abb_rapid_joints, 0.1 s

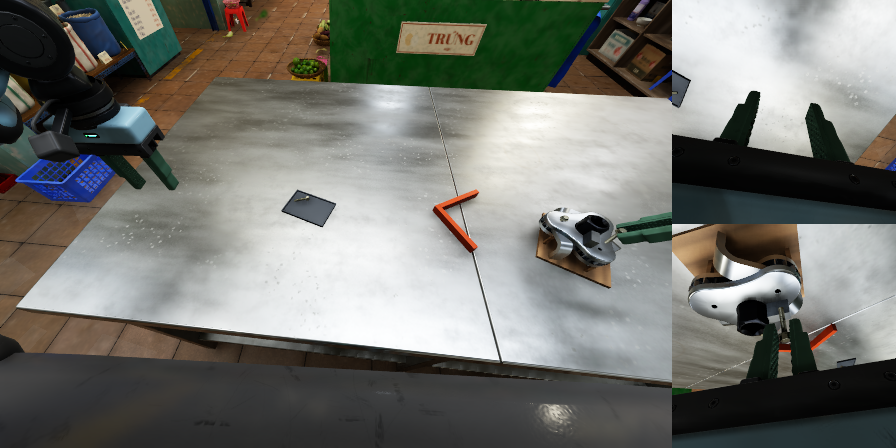R joints 58 93 -29 95 -61 70 118, 460 -502 113, 24 44 -86, -87 49 0, 13. L joints 119 61 -72 108 93 -104 47, 489 333 171, 1 0 -100, -1 100 0, 49. Torso joints 329. Base. Camera 211 3 459, 58 3 -82, 5 -100 0
T_ROB_R: MoveAbsJ [57.7,92.5,-29.1,95.3,-61.4,70.4,117.8], vmax, fine, tool0;
T_ROB_R: g_MoveTo 13.4;
T_ROB_L: MoveAbsJ [119.0,61.2,-72.3,107.9,93.1,-104.3,47.2], vmax, fine, tool0;
T_ROB_L: g_MoveTo 49.4;
Set_torso [329.3];
Set_base [0.0,0.0,0.0];

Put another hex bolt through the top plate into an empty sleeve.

T_ROB_R: MoveAbsJ [56.8,92.5,-30.1,94.8,-61.3,69.1,116.6], vmax, fine, tool0;
T_ROB_R: g_MoveTo 0.0;
T_ROB_L: MoveAbsJ [119.0,61.3,-72.3,107.9,93.1,-104.2,47.2], vmax, fine, tool0;
Set_base [-0.1,-0.1,0.0];
